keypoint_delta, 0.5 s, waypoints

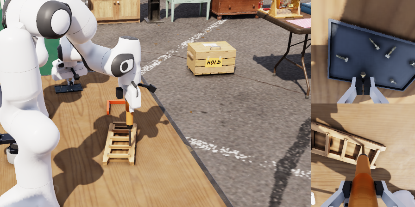R -87 723 1479, 0 100 0, 33 0 -94, 34. L -460 913 2156, 0 100 0, -84 0 -55, 2. Camera 940, 1 43 90, 100 -2 0

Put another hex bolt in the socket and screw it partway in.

R498504502514499467492499532 L501491500504500502496500497
